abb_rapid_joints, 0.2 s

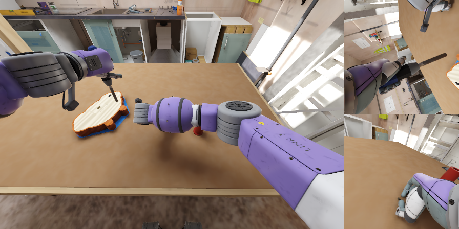R joints 96 0 -97 74 34 -99 148, 556 37 756, 26 13 -96, 43 -90 0, 3, tips 18 34 106, 18 60 108, 6 43 74, -10 40 66. L joints 124 71 -96 130 18 -56 2, 582 261 1052, 77 54 -33, -56 83 4, 0, tips 64 -97 79, 21 -40 84, 5 -35 74, -11 -33 67. Torso joints 381. Base. Head 0 50. Camera 179 0 1256, 64 0 -77, 0 -100 0
T_ROB_R: MoveAbsJ [95.8,0.3,-96.6,73.6,34.1,-98.6,148.5], vmax, fine, tool0;
T_ROB_R: g_MoveTo 2.9;
T_ROB_R: Set_thumb [17.7,33.8,106.1];
T_ROB_R: Set_index [18.1,60.3,107.7];
T_ROB_R: Set_middle [6.3,43.2,74.2];
T_ROB_R: Set_ring [-10.0,40.3,65.8];
T_ROB_L: MoveAbsJ [124.4,70.6,-96.5,130.0,18.1,-56.0,1.9], vmax, fine, tool0;
T_ROB_L: g_MoveTo 0.0;
T_ROB_L: Set_thumb [63.5,-97.0,78.9];
T_ROB_L: Set_index [21.4,-40.0,84.2];
T_ROB_L: Set_middle [5.0,-34.8,73.9];
T_ROB_L: Set_ring [-10.9,-33.2,66.7];
Set_torso [380.9];
Set_base [0.0,0.0,0.0];
Set_head [0.0,49.9];

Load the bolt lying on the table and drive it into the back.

T_ROB_R: MoveAbsJ [95.9,0.4,-96.6,73.7,34.1,-98.7,148.5], vmax, fine, tool0;
T_ROB_R: g_MoveTo 3.1;
T_ROB_R: Set_thumb [17.7,33.9,106.7];
T_ROB_R: Set_index [17.6,59.6,107.8];
T_ROB_R: Set_middle [6.2,43.3,74.4];
T_ROB_R: Set_ring [-10.0,40.3,65.9];
T_ROB_L: MoveAbsJ [124.6,70.6,-96.4,130.0,18.6,-56.0,1.8], vmax, fine, tool0;
T_ROB_L: g_MoveTo 0.4;
T_ROB_L: Set_thumb [64.0,-96.2,79.4];
T_ROB_L: Set_index [22.0,-40.4,79.3];
T_ROB_L: Set_middle [4.7,-36.3,68.6];
T_ROB_L: Set_ring [-11.3,-35.1,64.0];
Set_base [0.0,-0.2,0.0];
